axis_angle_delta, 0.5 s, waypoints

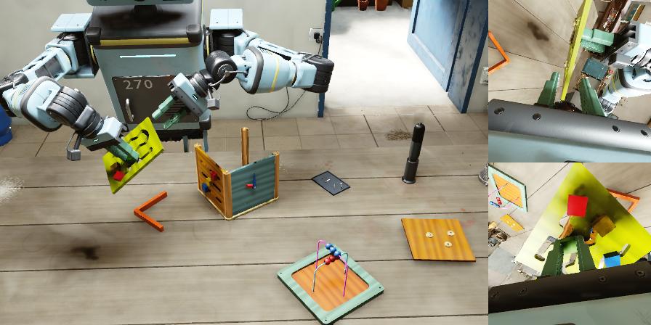R 542 -5 338, -20 54 -82, -38 -81 -44, 22. L 453 74 393, 28 -77 -57, 20 -54 82, 34. Base. Camera 1605 281 1049, -82 0 -57, 2 100 -2

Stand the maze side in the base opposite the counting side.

right position: 0.0 0.0 0.1; rotation: 0.48 0.88 0.07 0.1; gripper: 0.0
left position: 1.7 -4.9 -3.6; rotation: -0.16 -0.80 0.59 0.1
base: 0.0 0.0 0.0
